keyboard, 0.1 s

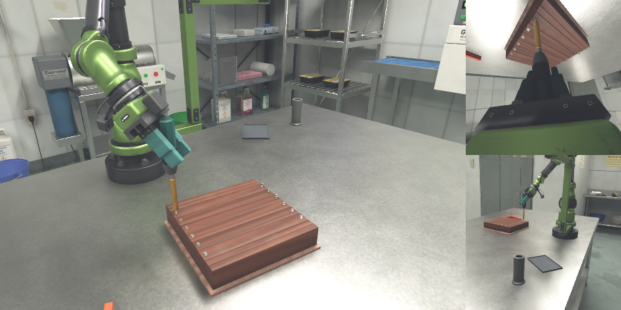R -105 251 561, 61 78 -12, 20 0 98, 33. Camera 432, -1 41 91, 100 2 0

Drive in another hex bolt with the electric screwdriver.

> f1 x32
